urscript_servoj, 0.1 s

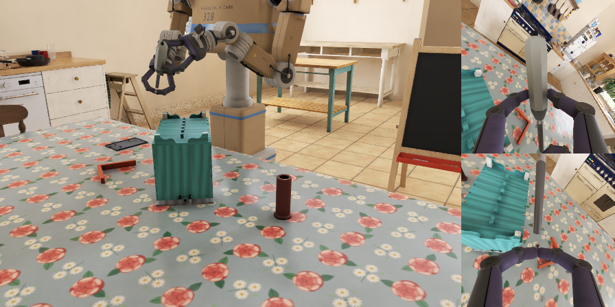R joints 21 -2 -52 103 28 -76 66, 455 9 262, 64 31 -70, 66 -68 31, 0, tips 0 -8 129, 0 6 130. L joints 8 -2 -19 122 3 -59 137, 513 125 379, 90 -28 -32, 3 -71 70, 23, tips 0 20 145, 0 -19 146. Torso joints 636. Base. Camera 1268 1015 494, -72 -61 -33, -64 77 -1
servoj([0.3685, -0.0412, -0.9082, 1.7994, 0.4873, -1.3281, 1.1454]) # right
rq_move(255) # right
set_thumb([0.000, -0.008, 0.129]) # right
set_index([0.000, 0.006, 0.130]) # right
servoj([0.1347, -0.0307, -0.3348, 2.1379, 0.0576, -1.0313, 2.3838]) # left
rq_move(208) # left
set_thumb([0.000, 0.020, 0.145]) # left
set_index([0.000, -0.019, 0.146]) # left
set_torso([0.636])
set_base([0.000, 0.000, 0.0000])

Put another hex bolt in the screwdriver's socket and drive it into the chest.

servoj([0.3689, -0.0407, -0.9092, 1.7995, 0.4881, -1.3281, 1.1458]) # right
rq_move(254) # right
set_thumb([0.000, -0.003, 0.127]) # right
set_index([0.000, 0.000, 0.127]) # right
servoj([0.1257, -0.0361, -0.3565, 2.1253, 0.0974, -1.0101, 2.3528]) # left
rq_move(238) # left
set_thumb([0.000, -0.005, 0.134]) # left
set_index([0.000, 0.020, 0.122]) # left
